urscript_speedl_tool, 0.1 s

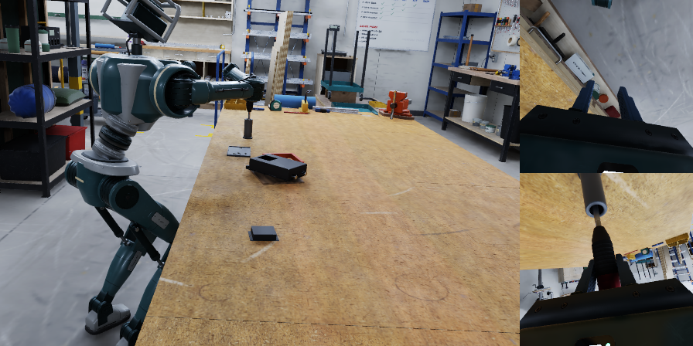R -21 322 2193, 44 62 65, -83 0 56, 33. L -315 406 2165, -1 100 0, -72 -1 69, 43. Base. Camera 511, 2 30 95, 100 -6 0

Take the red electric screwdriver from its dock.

speedl(in_tool([-0.128, 0.012, -0.102, 0.00, 0.00, 0.00]), a=5) # right
rq_move(255) # right
speedl(in_tool([0.005, -0.065, 0.050, 0.00, 0.00, 0.00]), a=5) # left
rq_move(155) # left
set_base([0.000, 0.000, 0.00])
